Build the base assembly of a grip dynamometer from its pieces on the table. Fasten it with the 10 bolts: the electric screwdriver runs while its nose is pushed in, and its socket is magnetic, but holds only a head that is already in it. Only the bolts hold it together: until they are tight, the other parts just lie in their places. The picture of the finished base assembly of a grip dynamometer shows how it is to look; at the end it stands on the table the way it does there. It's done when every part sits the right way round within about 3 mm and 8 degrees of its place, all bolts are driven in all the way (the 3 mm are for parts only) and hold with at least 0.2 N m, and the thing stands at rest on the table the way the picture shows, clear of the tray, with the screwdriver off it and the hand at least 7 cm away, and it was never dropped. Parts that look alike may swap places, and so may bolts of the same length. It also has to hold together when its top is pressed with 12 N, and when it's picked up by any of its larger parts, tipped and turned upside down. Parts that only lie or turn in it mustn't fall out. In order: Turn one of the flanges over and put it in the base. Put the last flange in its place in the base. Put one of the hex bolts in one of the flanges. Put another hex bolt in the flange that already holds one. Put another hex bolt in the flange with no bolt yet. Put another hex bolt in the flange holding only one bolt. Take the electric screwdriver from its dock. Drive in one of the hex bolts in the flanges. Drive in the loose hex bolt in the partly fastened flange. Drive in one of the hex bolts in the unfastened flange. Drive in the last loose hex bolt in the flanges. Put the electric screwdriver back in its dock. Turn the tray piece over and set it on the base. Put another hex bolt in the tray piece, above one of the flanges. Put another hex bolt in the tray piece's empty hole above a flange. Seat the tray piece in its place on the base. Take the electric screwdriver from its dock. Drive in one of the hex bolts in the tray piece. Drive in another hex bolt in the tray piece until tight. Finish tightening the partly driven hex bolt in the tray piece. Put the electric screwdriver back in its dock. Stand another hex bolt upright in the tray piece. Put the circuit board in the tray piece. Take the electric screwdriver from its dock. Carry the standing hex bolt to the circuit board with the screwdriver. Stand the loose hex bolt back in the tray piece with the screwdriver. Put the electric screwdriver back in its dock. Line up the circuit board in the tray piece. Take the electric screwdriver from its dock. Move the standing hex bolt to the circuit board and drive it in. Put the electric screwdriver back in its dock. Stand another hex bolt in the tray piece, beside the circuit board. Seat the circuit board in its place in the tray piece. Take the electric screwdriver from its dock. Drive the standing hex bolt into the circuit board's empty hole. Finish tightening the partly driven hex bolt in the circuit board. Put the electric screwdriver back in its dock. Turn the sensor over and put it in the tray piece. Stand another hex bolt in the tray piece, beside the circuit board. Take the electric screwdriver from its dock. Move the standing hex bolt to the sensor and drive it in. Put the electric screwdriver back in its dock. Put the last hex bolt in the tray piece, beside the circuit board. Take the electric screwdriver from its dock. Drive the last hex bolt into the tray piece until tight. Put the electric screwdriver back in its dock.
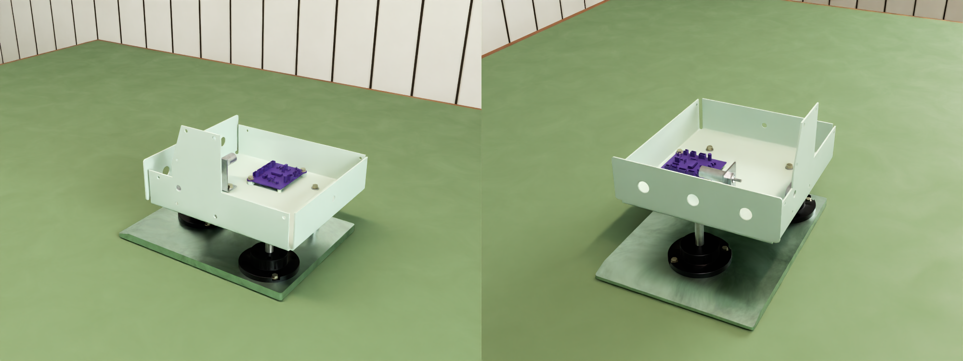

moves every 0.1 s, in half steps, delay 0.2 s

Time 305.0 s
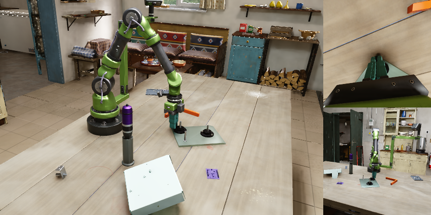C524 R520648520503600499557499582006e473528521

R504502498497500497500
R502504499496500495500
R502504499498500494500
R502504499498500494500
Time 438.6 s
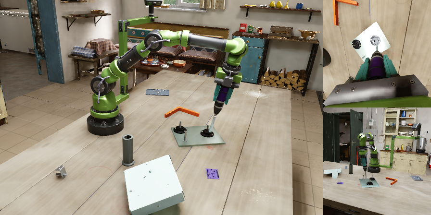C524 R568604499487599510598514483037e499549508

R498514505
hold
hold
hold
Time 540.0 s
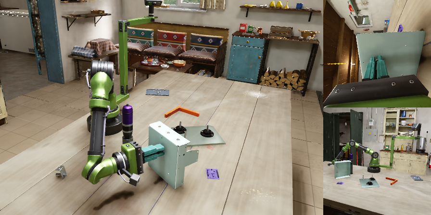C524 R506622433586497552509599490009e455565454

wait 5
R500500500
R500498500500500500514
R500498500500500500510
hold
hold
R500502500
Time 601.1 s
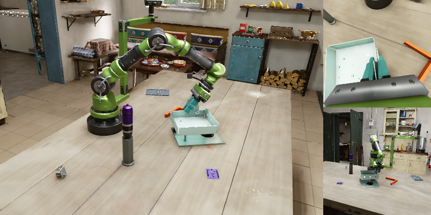C524 R533629524444582490483501599017e498547515

R512480503
R523466503
R529458503
R532456504
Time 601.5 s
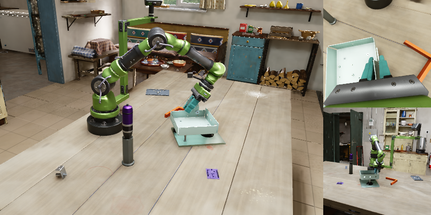C524 R535627525445583489483501599017e498547516

R531454506
R531454506
R528460505
R521470504
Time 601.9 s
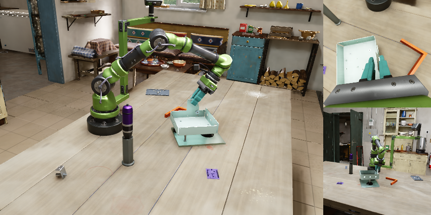C524 R542617526444582489483501599017e500549518

R512484502
hold
hold
hold
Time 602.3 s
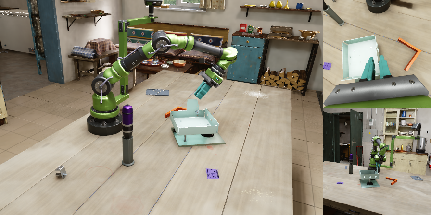C524 R545612526444582489483502599017e502551520

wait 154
R501500502500500500504
R509494507499496498500
R517490519498488496503
R519510540497474493500
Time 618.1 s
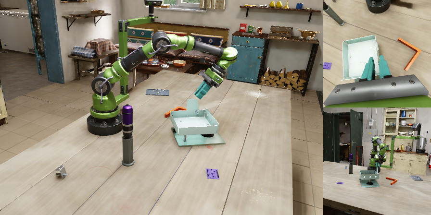C524 R547611527445583488481502598017e502551521

R515536559493462490505
R513550575494454485500
R511552585497454484504e498504536
R507552591501458482500
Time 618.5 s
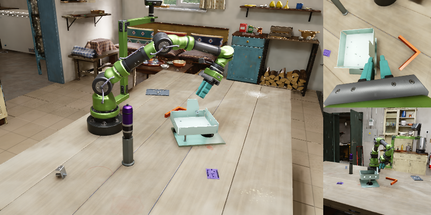C524 R550618541458586471455508589024e503553529

R504550594505460481500
R499544598507462482500
R496542602510466483503
R491538604513470484500
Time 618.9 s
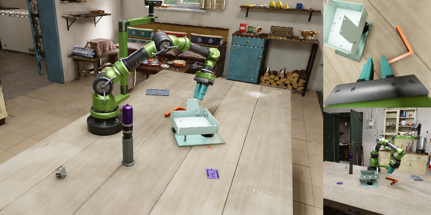C524 R550628561479591465433513573027e502554536

R487534606515470485500
R478532605516472487500
R470530607519474488503e497506523
R465526605519476489500
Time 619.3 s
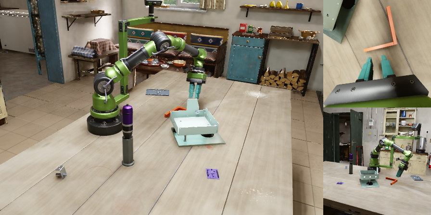C524 R547636584496596472420514558030e501555544

R461524602519476489500
R457520602520478491500
R453516599521478493500
R450514596522480495500
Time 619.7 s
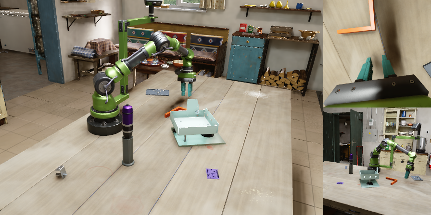C524 R539640603506599484413512547030e500556549

R445512594524480496505
R438508592525482498500e497506514
R430504589523482499500
R424502585522482501497
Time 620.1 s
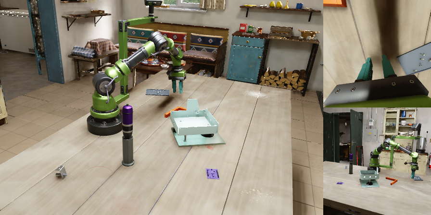C524 R527642623510600502407508536035e498557554

R422500582522484501500
R429498572522486501500
R436498563520488502500
R456508543513490501500e501512513
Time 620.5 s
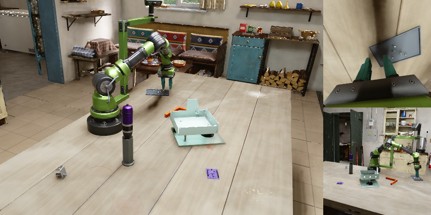C524 R511642641508598519403503525035e496557558

R477516527507494501500
R492514512
hold
R500500500
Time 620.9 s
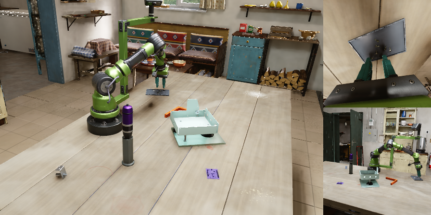C524 R504644648506596526402500521032e496560561

hold
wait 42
R500502500500500500480
R501506502
R501510502
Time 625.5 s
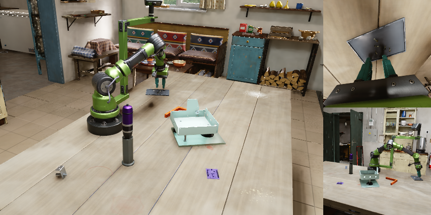C524 R504645648506596526402500521032e496560561

R499514503
R499516503
R502518504
R502516504
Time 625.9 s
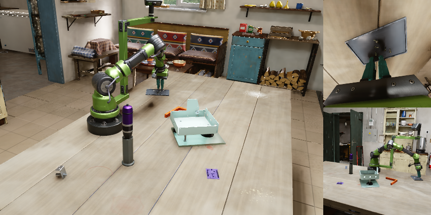C524 R504648648506596526402500521012e496562562

R501512502
R501508502
R501506502
R501506502
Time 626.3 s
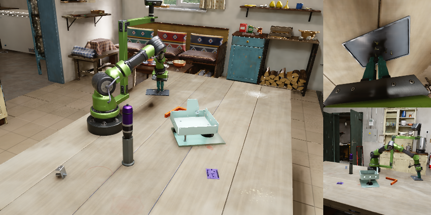C524 R505650649506596526402500521012e497563563

R500502500
hold
R500500500500500500488
hold
hold
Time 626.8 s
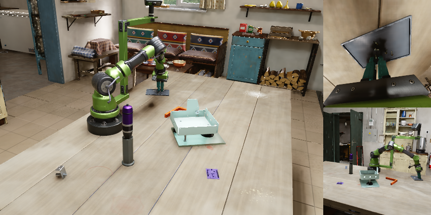C524 R505651649506596526402500521012e497564563

hold
hold
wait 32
R500494500
R499478498
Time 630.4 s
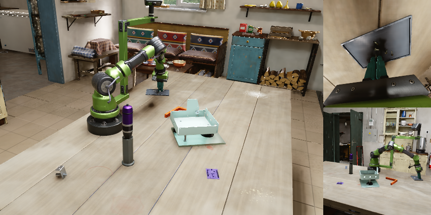C524 R505651649506596526402500521006e497564563

R500466489500508500500
R507472462498524501500
R515486435494542502500
R523498416495554504500
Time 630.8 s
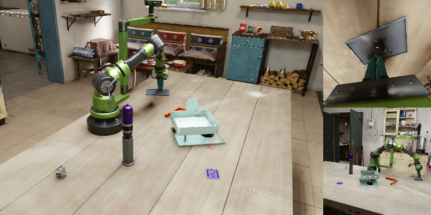C524 R505645645508596525404500528006e496559560

R524502409495558504500
R520502406496558502500e488458457
R517502408496560500500
R515502409497560499500
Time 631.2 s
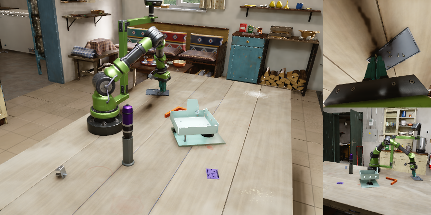C524 R510645627514597518423499564006e493549551

R516502410499560498500
R512502412499560498500
R507502416500558496500
R504502424502552495500
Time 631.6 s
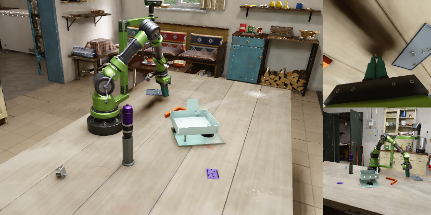C524 R513646608521597510458500591006e487540544

R503504437502542495500
R503512462501526497500
R501518482500512500500
R499520494500504500500
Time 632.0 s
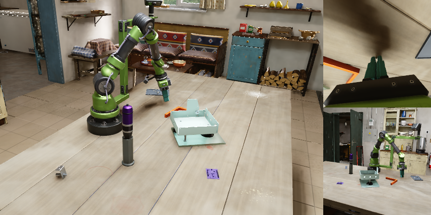C524 R514647594526596504487500599006e482535541

R501516497
R503514501
R501512502500500500500
hold
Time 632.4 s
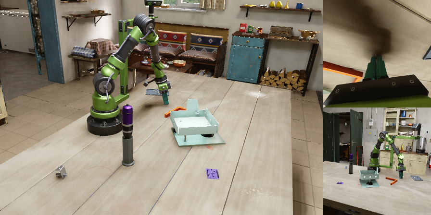C524 R514651594526596503489500599006e483537543

R500502500500500500515
R500504500500500500506
hold
hold
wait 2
